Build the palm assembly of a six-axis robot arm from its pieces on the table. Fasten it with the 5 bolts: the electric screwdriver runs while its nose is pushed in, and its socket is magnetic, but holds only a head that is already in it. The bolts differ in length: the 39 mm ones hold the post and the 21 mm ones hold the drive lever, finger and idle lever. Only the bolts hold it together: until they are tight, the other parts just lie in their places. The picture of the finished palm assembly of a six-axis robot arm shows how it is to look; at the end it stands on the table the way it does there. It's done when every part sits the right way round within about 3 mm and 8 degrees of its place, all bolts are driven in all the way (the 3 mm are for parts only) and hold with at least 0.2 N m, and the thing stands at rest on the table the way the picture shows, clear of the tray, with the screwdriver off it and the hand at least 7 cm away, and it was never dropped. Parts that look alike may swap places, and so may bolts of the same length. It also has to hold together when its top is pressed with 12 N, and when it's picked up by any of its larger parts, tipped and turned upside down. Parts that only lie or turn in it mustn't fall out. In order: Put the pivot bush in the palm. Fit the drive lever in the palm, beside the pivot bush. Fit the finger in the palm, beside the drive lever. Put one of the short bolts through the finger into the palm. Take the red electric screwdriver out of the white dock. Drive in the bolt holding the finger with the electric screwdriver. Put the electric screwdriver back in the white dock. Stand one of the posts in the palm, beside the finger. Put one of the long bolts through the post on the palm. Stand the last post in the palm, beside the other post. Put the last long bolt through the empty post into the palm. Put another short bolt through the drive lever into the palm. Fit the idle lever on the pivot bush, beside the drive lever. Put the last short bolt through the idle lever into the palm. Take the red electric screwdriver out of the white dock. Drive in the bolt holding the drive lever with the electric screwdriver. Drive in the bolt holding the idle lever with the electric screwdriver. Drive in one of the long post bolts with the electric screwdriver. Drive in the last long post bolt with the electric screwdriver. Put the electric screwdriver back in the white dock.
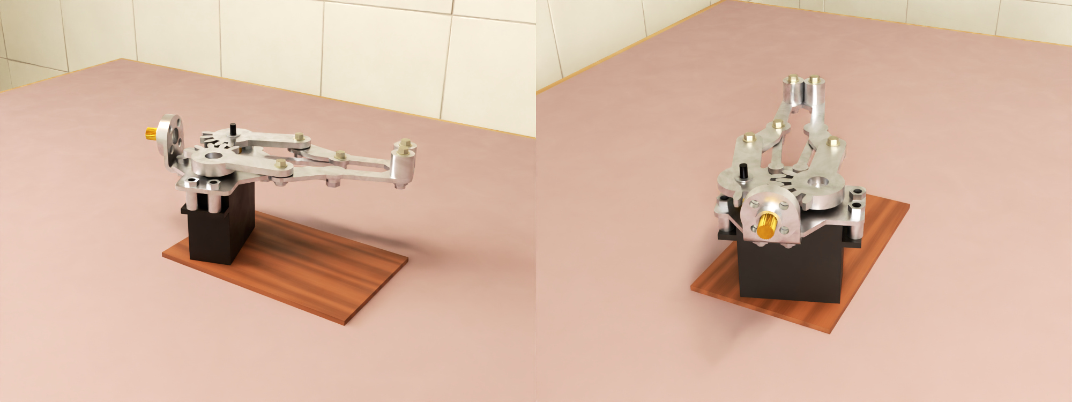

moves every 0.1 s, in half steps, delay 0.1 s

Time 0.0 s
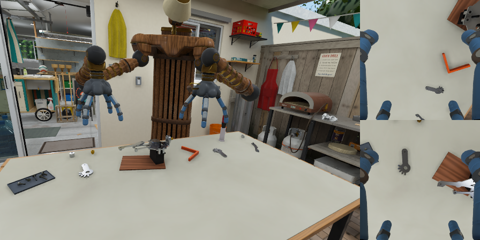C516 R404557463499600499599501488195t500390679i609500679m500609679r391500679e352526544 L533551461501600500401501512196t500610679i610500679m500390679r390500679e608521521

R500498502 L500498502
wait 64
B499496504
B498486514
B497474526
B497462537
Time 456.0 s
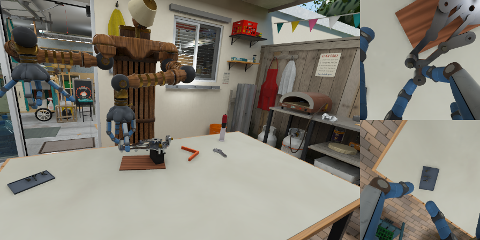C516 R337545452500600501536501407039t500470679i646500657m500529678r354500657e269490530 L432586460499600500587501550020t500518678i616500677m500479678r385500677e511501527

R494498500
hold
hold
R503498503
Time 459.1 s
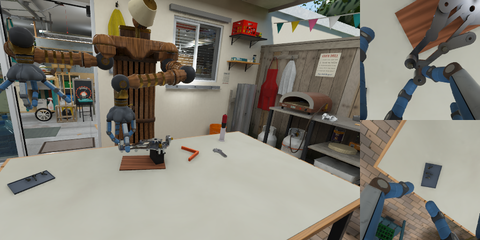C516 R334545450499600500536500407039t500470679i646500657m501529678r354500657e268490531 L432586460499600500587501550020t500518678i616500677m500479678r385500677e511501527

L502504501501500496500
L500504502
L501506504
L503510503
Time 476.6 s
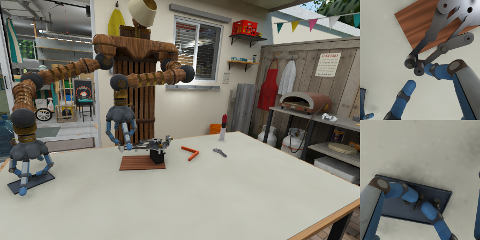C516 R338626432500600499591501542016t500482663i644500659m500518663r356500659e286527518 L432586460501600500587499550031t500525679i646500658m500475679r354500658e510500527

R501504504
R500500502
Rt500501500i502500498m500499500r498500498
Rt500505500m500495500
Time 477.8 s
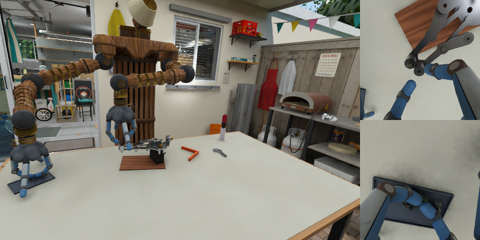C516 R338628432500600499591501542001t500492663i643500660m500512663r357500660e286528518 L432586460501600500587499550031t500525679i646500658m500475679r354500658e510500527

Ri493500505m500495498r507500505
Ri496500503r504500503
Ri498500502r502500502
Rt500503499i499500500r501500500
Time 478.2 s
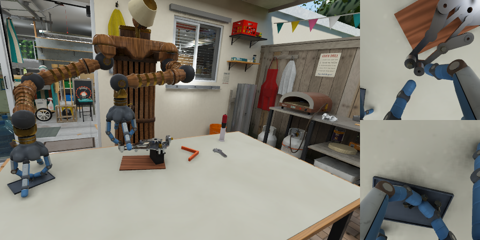C516 R338628432500600499591501542000t500491662i632500669m500510662r368500669e286528518 L432586460501600500587499550031t500525679i646500658m500475679r354500658e510500527

hold
R502494501t500503498i498500502r502500501
R503490503i493500504m500496497r507500504
R501486504i492500505r508500505
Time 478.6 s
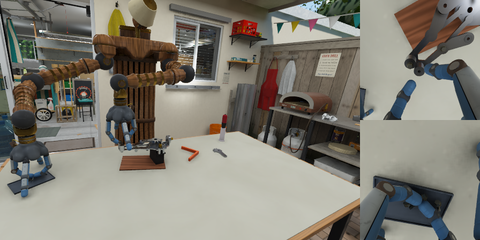C516 R338627432500600499591501542000t500491662i631500669m500510662r370500670e286528518 L432586460501600500587499550031t500525679i646500658m500475679r354500658e510500527

R500482502i495500503
R500480502i496500502r505500502
R500482502
R500486502i497500501r503500501
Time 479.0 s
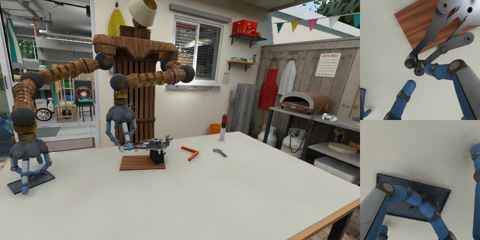C516 R338624432500600499591501542000t500491662i624500674m500510662r378500674e285526518 L432586460501600500587499550031t500525679i646500658m500475679r354500658e510500527

R500490502i497500501r503500501
Ri497500501
hold
hold
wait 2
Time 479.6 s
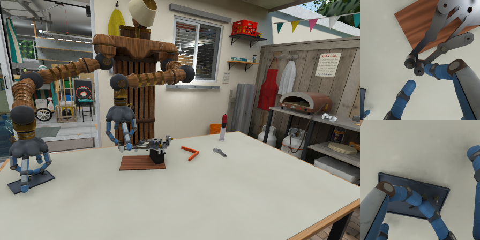C516 R338623432500600499591501542000t500491662i618500676m500510662r382500676e285526518 L432586460501600500587499550031t500525679i646500658m500475679r354500658e510500527

hold
hold
hold
hold
Rm500495497
hold
hold
hold
hold
hold
hold
hold
hold
hold
hold
hold
hold
hold
hold
hold
hold
hold
hold
hold
Rt500503498
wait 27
R500496502
R503484503e502488491 L505488505
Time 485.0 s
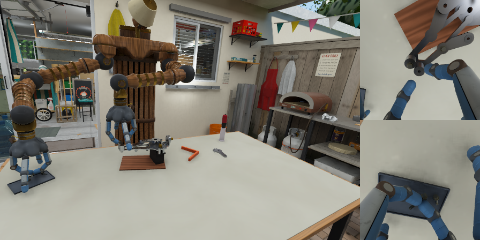C516 R338623432500600499591501542000t500491662i618500676m500509662r382500676e285526518 L432586460501600500587499550031t500525679i646500658m500475679r354500658e510500527

R505466503 L513474509
R520452505505506495500 L531470523
R538446511511514487500 L553476540e557488521
R552450511515518484500 L570484550500502502500
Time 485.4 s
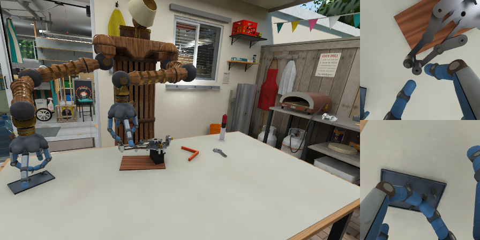C516 R340617432501600500592499540000t500491662i618500676m500509662r382500676e284522518 L435582462501600500587499550031t500525679i646500658m500475679r354500658e514499528

R557460512515520484500 L580490556e582494537
R557470514516522483500 L586494561502502500500
R553470513518522483500 L584490561502504500500e580494546
R550474512520520482500 L583490559
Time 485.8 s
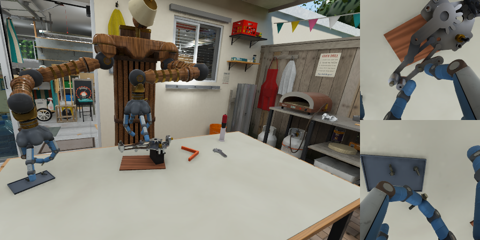C516 R352608435514598510596484524000t500491662i619500676m500509662r382500676e287522515 L452579474501600499587500549031t500525679i646500658m500475679r354500658e533496537

R549476512521520484500 L583490559502504500500e575494553
R550476512519520487500e526510479 L583490559
R548476511519520487500 L585492559502504501500
R546476511521520486500 L585490557
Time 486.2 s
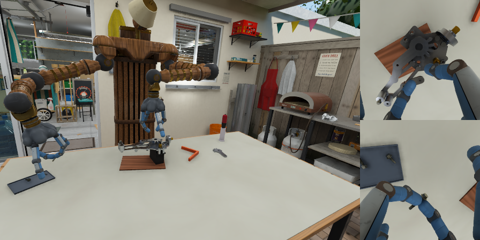C516 R364603438528594521595471505000t500491662i619500676m500509662r382500676e291526512 L470578487501600499589500546031t500525679i646500658m500475679r354500658e551494550

R547482513523520486500 L586496561502504500500
R544480510523520486500e527512483 L585492559502504500500e559492572
R542480512524518488500 L583492559502504500500
R542480512524518488500 L583490559
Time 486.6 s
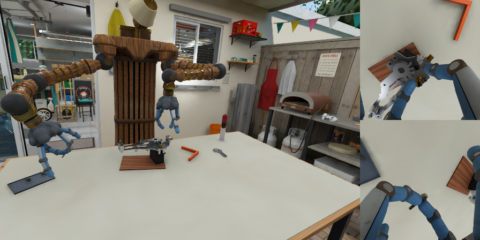C516 R374598440541586531591462485000t500491662i619500676m500509662r382500676e296528510 L488576500500600499590501543031t500525679i646500658m500475679r354500658e567493568

R544480512524518490500 L585492559502504500500e550490582
R546480511524516490500 L585492559
R546480511526514489500 L583492559500502500500e541490589
R544482512526516489500m500495496 L583494557500504502500
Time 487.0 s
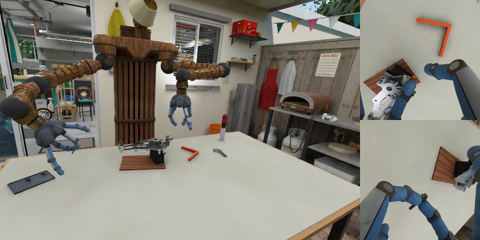C516 R384593442552575540585460465000t500491662i619500676m500509662r382500676e301532507 L507574513500600500591500541031t500525679i646500658m500475679r354500658e578491587

R544480510527516491500 L583494557
R544480512527514491500 L581494558502502500500e525488589
R546480511527512491500e531514484 L583492557501504498500
R546480511529512491500 L583490557
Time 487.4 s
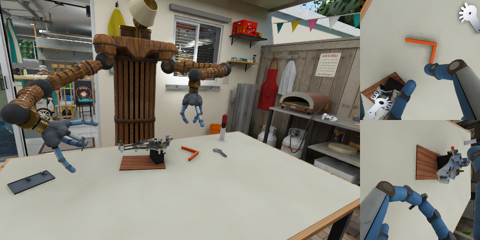C516 R393589444561564547578463450000t500491662i619500676m500509662r382500676e306536505 L523573524499600499592502539031t500525679i646500658m500475679r354500658e586488609

R546478511529512493500 L583488559500502500500
R547486515529510493500 L576494557
R550482516529510493500e532518490 L570492548
R552484518529510493500 L553492538502502500500
